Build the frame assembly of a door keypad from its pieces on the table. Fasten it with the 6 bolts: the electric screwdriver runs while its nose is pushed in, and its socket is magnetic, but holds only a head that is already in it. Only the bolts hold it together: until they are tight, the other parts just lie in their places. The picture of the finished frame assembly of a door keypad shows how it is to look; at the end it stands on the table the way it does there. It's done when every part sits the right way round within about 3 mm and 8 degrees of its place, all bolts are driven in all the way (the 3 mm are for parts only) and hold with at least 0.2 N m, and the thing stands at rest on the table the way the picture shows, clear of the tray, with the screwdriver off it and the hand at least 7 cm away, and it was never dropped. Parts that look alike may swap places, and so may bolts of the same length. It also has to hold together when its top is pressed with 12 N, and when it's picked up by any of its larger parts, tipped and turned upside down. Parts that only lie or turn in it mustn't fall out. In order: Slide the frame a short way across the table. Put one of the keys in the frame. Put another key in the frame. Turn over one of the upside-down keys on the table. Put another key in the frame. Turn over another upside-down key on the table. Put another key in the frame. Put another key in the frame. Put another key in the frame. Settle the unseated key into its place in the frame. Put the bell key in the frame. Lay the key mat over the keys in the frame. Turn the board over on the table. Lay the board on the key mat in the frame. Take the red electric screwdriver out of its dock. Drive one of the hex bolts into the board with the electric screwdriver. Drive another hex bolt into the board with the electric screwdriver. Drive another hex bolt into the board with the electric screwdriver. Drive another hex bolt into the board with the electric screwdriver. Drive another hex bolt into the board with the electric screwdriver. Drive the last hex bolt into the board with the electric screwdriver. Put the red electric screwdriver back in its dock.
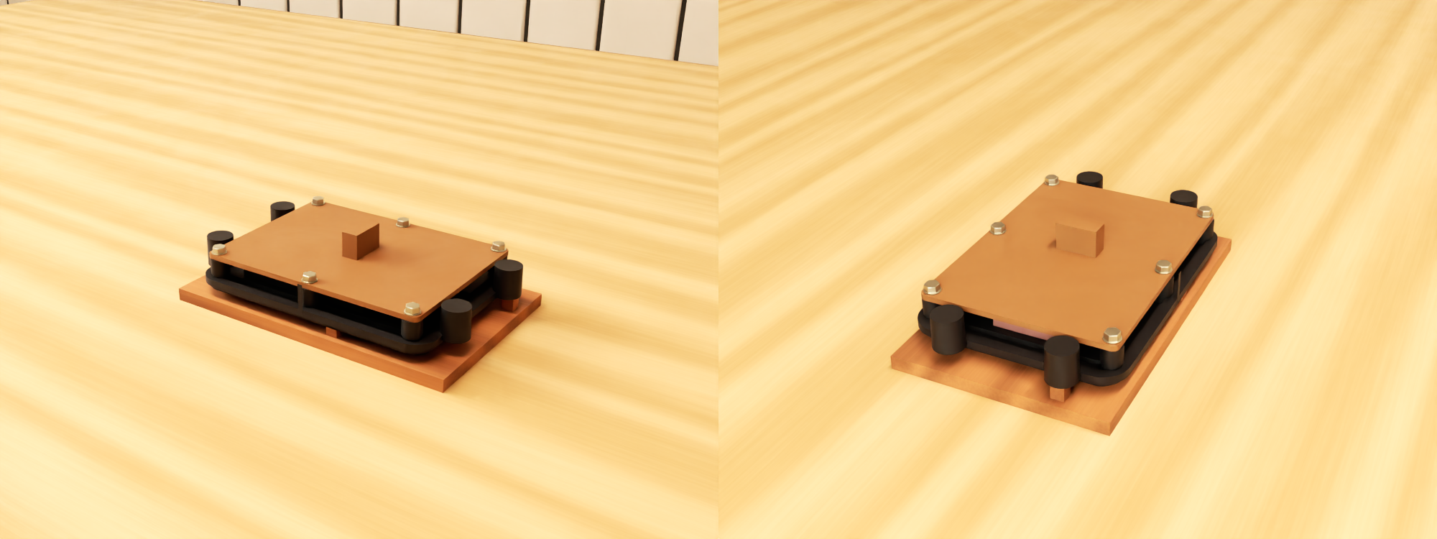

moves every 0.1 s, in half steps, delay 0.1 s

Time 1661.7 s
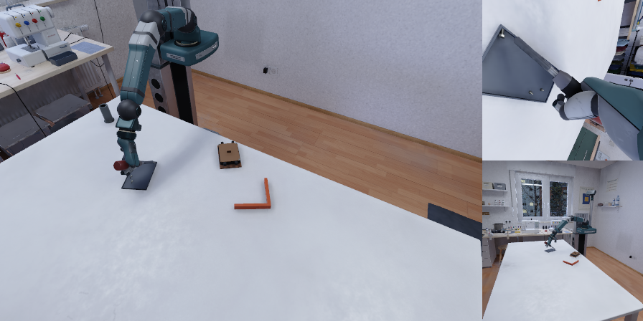C545 R394676410435568468566530431000t535565602i521540565m506540564e421582516

R524466519470492511500m500505496
R522468522468492511500
R521468523468492511500
R519470525468494511500
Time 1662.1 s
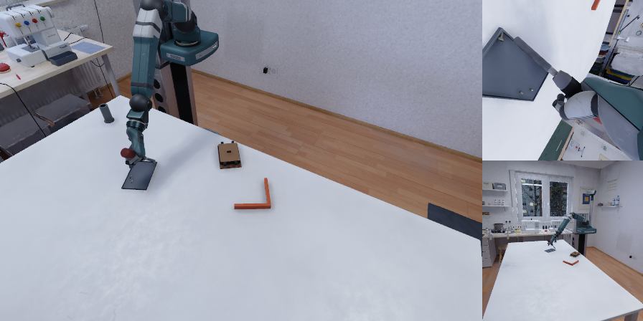C545 R398668413432553449568519429000t535565602i521540564m506540563e424571520

R520472527468494511500i500509494
R521472529468494511500
R522474533469494513500
R521478535469494513500m500505497
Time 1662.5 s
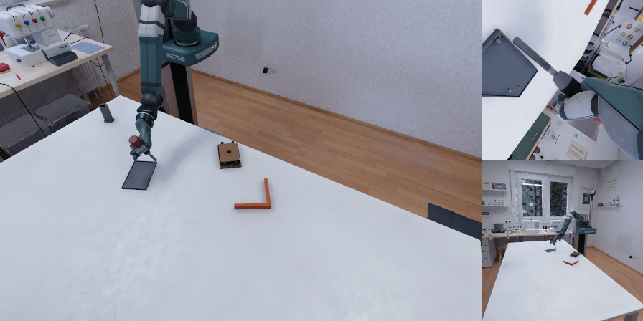C545 R403661419430532436570508429000t535565602i520540564m506540563e425566522

R519480536468496511500
R516482533470496511500i502509494
R514486527475498509500
R510492522481498507500
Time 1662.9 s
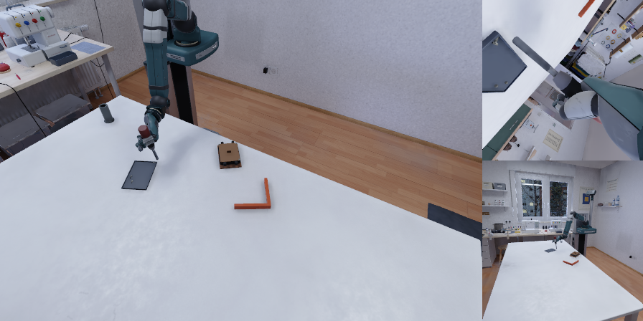C545 R407656426431511429572498430000t535565602i520540565m505540564e427567521

R505494513487500505500
R502496506
R501498502498500501500
hold
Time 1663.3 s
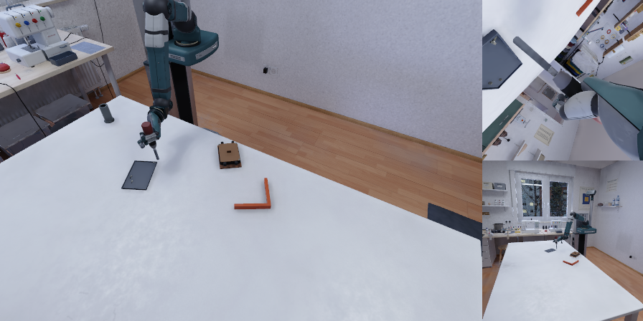C545 R408655428431503428572494431000t535565602i520540565m505540564e427569520

R500500500
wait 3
Rm500504496
hold
hold
R500498500502500499500
hold
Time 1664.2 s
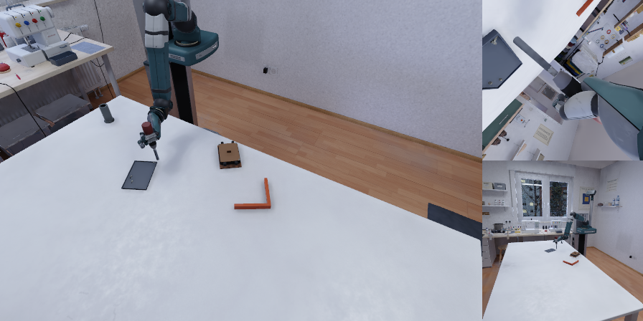C545 R408655428431503428572494431000t535565602i520540565m505540564e427570520

Rm500505496
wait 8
Ri501509493
hold
hold
hold
